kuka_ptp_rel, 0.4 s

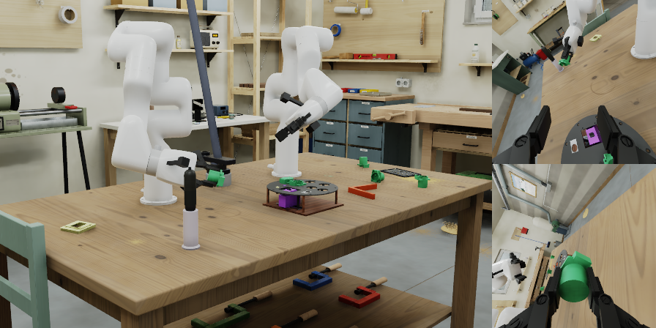R joints -27 3 -23 152 77 82 -89, 410 -400 152, 64 73 -24, 16 -44 -89, 35. L joints 93 -8 -57 136 86 43 -154, 404 -59 251, -1 -90 -43, -86 22 -45, 66. Camera 1681 -1496 498, -70 69 -18, 70 71 0

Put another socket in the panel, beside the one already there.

R: PTP_REL {A1 2.12, A2 9.26, A3 5.36, A4 -0.19, A5 2.45, A6 15.78, A7 -17.71}
R: GRIP(0.0)
L: PTP_REL {A1 -0.10, A2 -0.08, A3 -0.01, A4 0.03, A5 0.19, A6 0.22, A7 0.30}
